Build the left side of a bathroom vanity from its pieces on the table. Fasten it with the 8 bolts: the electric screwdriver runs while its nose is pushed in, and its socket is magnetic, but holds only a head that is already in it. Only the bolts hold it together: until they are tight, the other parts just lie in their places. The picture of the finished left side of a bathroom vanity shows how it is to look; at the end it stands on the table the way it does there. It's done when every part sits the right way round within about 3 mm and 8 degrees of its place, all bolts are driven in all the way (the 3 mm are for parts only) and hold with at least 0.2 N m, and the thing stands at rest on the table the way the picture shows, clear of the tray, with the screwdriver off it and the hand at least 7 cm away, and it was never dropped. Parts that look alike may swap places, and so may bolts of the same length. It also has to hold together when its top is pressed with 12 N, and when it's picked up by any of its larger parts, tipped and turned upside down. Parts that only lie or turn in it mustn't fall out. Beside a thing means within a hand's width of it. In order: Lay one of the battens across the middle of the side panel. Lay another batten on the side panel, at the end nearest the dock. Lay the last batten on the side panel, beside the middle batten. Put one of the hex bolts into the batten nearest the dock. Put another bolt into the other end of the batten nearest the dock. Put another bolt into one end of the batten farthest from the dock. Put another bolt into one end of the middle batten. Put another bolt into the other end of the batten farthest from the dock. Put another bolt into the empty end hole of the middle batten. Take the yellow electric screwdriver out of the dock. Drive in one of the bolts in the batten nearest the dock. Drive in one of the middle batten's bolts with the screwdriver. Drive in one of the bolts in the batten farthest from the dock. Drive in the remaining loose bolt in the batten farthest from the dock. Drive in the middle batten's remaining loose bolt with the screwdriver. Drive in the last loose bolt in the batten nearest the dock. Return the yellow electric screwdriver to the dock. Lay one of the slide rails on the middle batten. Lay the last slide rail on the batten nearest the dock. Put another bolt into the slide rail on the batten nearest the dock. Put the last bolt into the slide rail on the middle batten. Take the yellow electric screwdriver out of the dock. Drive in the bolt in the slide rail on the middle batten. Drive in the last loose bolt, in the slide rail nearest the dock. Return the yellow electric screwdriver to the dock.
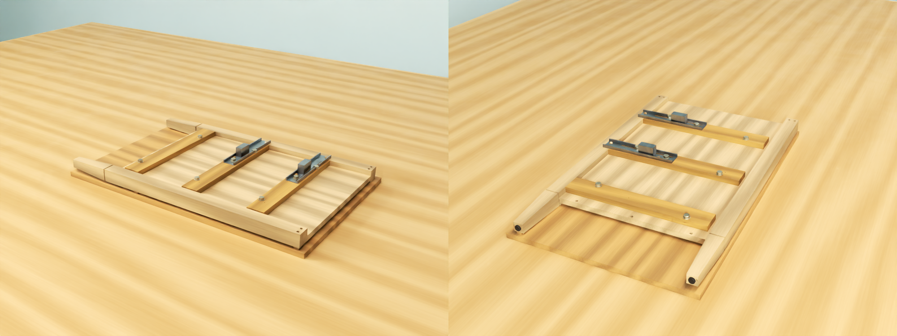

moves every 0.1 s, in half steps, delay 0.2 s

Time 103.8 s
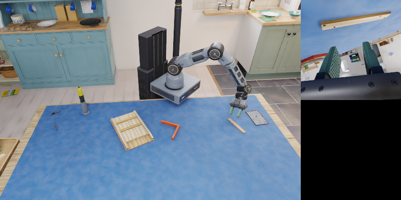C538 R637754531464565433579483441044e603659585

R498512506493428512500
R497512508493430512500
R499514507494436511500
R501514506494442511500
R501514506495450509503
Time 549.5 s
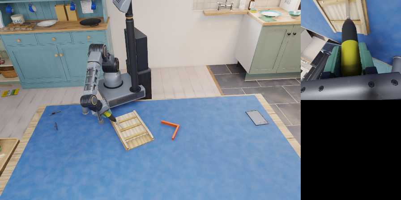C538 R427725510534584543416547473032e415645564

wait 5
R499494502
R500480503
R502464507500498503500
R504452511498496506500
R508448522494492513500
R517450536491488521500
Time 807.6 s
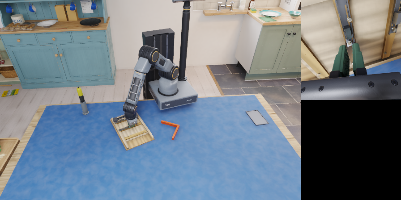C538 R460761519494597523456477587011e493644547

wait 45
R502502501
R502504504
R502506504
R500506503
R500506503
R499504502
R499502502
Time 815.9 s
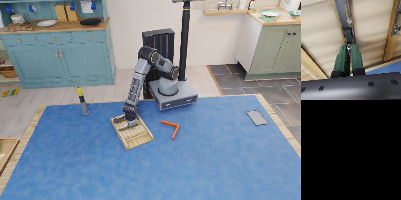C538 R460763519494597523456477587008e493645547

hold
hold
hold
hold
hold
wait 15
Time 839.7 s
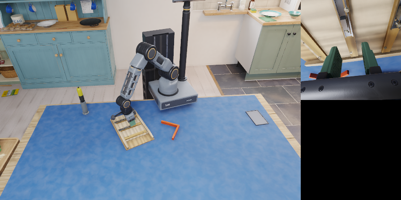C538 R461756521518598510455499589040e490642554

R492514494489498520500
R491514493489498520500
R491512495492498517500
R492510497494498513500
R496510499497500508500
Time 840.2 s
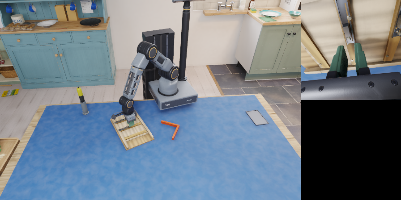C538 R460759520506600504454500589017e491641554

R500508500498500503500
R500504500
R500500500
hold
hold
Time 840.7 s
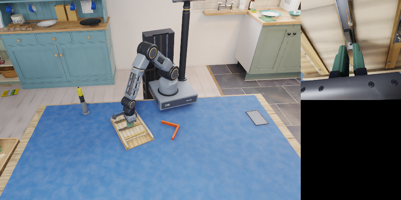C538 R459761519498600499454500589011e491641553

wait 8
R500502500
R497504500
R497506500
R497506500
R498506499
R498506499
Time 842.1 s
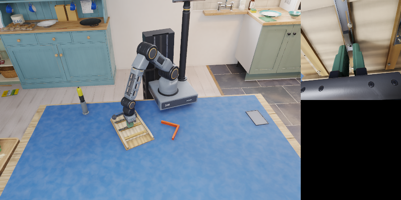C538 R458762519498600500454500589011e491642553

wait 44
R500500500500500500497
R500500500500500500506
hold
hold
R500500500500500500506
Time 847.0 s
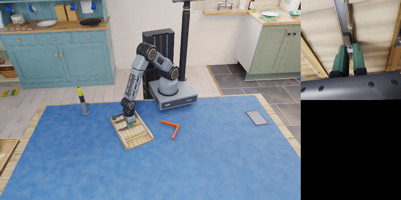C538 R458763519498600499454500589011e490642553

hold
hold
R500500500500500500506
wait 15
R500498500
R500496500
R502496501
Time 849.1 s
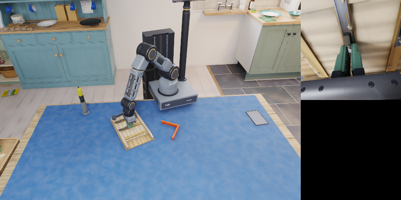C538 R458763519498600499454500589006e490642553

R502494501
R500490500
R500486500
R498478499
R495470496500504500500
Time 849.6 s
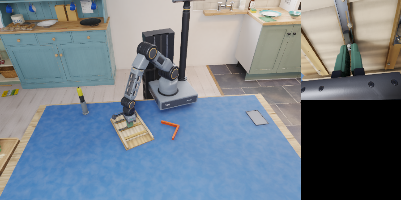C538 R458762519498600499454500589006e491641553

R486464489498518496500
R472462483499534492500
R460470476498550486500
R454480471497560485500
R451490469495566483500
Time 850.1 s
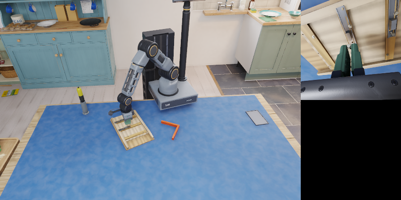C538 R455754517501600499466501594006e492639556

R449494468495568483500
R449498468495570483500
R448502469495570483500
R446508468495568483500
R446516468495568483500
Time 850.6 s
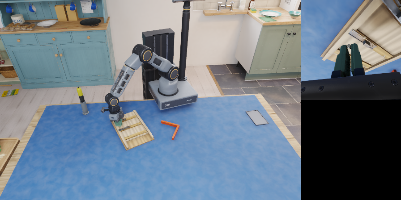C538 R441751508514599490532505595006e484645555

R450522470497564485500
R453528476497558488500
R462536477496548489500
R469542481497538490500
R481544488499522494500
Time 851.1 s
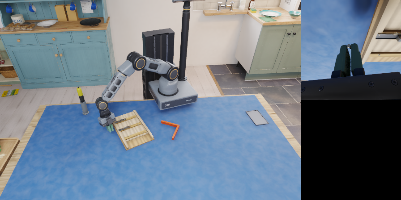C538 R427756501518596477579500561006e474657553

R492540497500508500500
R498532499499502502500
R500522500
R502512501
hold
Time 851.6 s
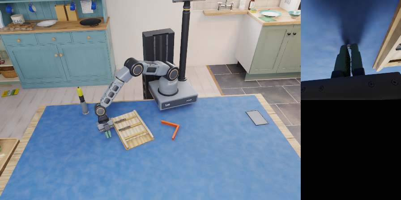C538 R424766499517595474587498549006e469666551

hold
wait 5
R500502500
R500502503
R500504503
hold
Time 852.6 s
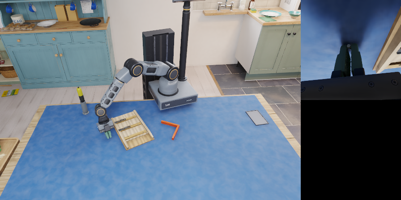C538 R424768499517595474587498549006e469667550

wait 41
R500502500500500500514
R500502500500500500507
hold
hold
hold
hold
hold
hold
hold
hold
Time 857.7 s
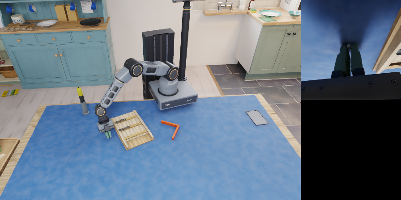C538 R424768499517595474587498549008e469667551

hold
hold
hold
hold
hold
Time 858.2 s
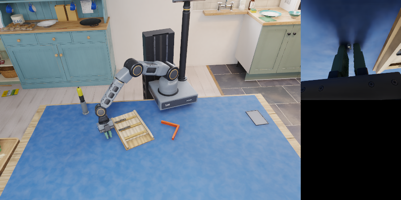C538 R424768500517595474587498549013e469667550

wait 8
R501488498497500498500
R500476497489498494521
R499470502477498487500
R501474506465498477500
R498476506453496473500
R495478503447496471500
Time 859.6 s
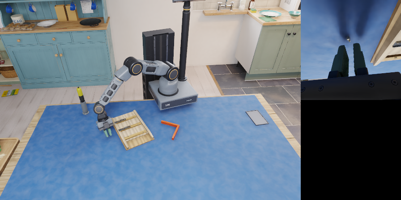C538 R424763500524590463586498550014e468666553

R495480503451496472500
R498484503457496474500
R498490503462498477500
R498498503468498482500
R499506504479498488500
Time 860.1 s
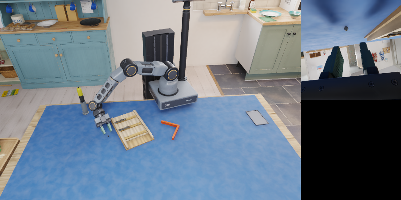C538 R424758500544559432584499554034e460673560

R500510503488498493500
hold
hold
hold
hold
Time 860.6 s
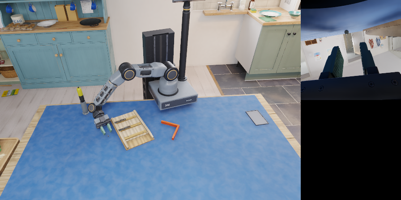C538 R423759501549545426583500555034e457681563

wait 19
R500504500500500500481
R500510500500502500500
R500516500
R500516500
R499516502
R499514502500502500500
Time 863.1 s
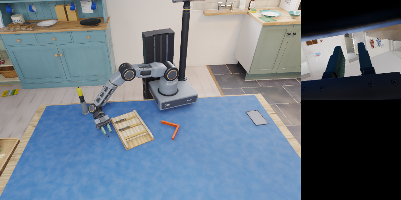C538 R424761501549545425584500555023e456682562

R500512500
R501510498
R503508500
R502508501
R500506500
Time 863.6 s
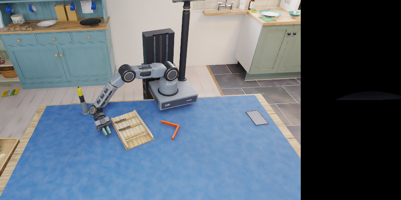C538 R423765501548545425584500554015e456684562

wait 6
R500502500
R500500500500500500485
hold
hold
hold
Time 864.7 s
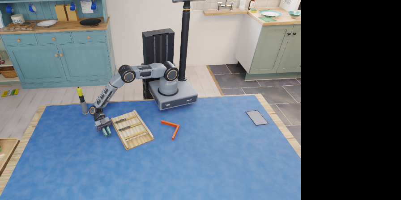C538 R424765501548545425584500554015e456685562

hold
hold
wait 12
R500492500
R502478501
R506462505506494502500
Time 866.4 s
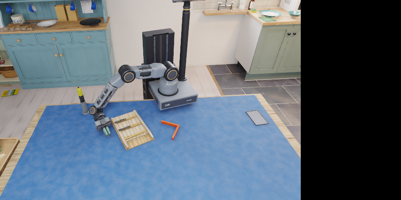C538 R423765501548545425584500554006e456685562

R514454508512486507500
R524454511519476515500
R534458514527464524500
R542466518532456530500
R547472522533452536500
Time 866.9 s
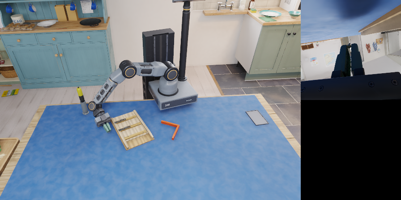C538 R426756503552553433579500561006e459675562

R550478524530452539500
R553482524526452541500
R554488525524452544500
R550490527520450546500
R549494528516450548500
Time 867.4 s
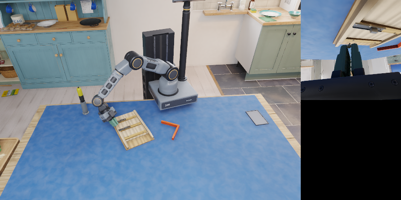C538 R438749508549583474547500588006e471657557

R547498527510452549500
R544500525507454546500
R541502525502458542500
R537504521499462537500
R535506517497466533500
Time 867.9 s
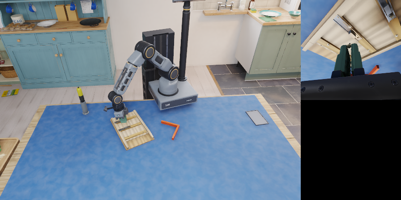C538 R450748515518598498509500600006e489640557

R528510512495472529500
R523512510497478523500
R515512507498486516500
R510516503498492509500
R504514501
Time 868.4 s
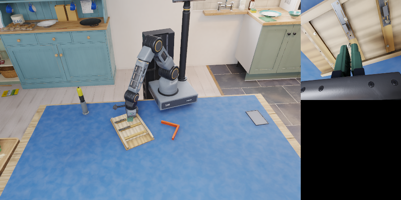C538 R459750519485599497475499597006e500633560

hold
hold
hold
R500500500
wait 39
R500508500
R496522499
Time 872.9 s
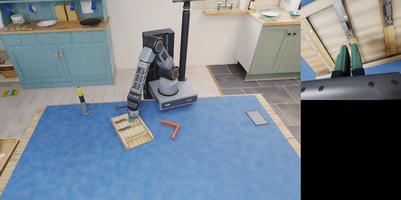C538 R461752520481598495472499596006e500633559

R493534499
R493540499
R496534499
R498522499
R500512500
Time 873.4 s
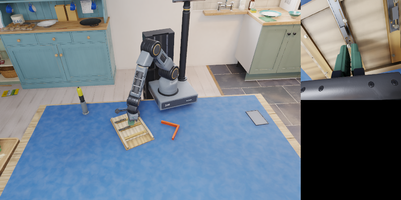C538 R460759519482598495472499596006e497637555

hold
hold
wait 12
R500502500
R501504498
R501506498
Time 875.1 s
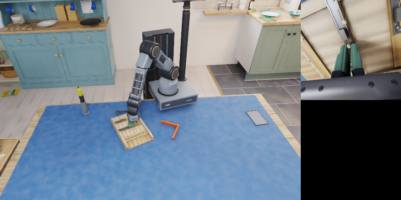C538 R459762519481598495472499596006e495639553

hold
hold
hold
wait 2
R499500502501500498500
R498498503504500488500
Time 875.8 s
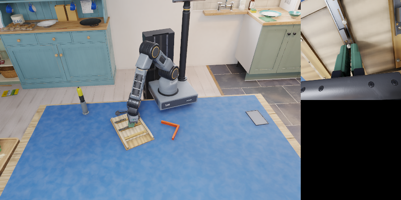C538 R460763519481598495472499596006e495639553

R499498502508500473500
R497498500510500465500
R497498500510500465500
R497500500510500465500
R497500500509500466514
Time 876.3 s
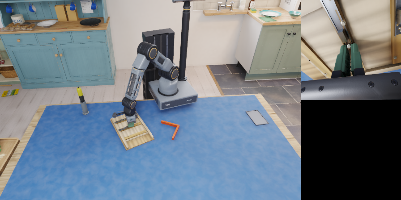C538 R459762519497600500472499596006e491641553

R498500499506500479504
R497500500505500491500
R499500502504500488500
R499500502507500478500
R498498499508500473500
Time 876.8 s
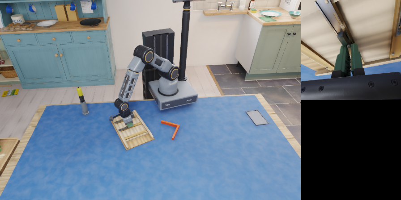C538 R459762519521598507471499596007e486646552

R498498499508500471500
R500498500508500471500
R500498500508500473500
R500500500505500484500
hold
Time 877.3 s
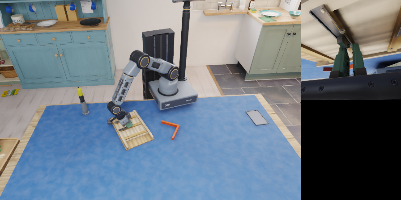C538 R459761519544589514471500596010e479653550

hold
hold
hold
hold
hold
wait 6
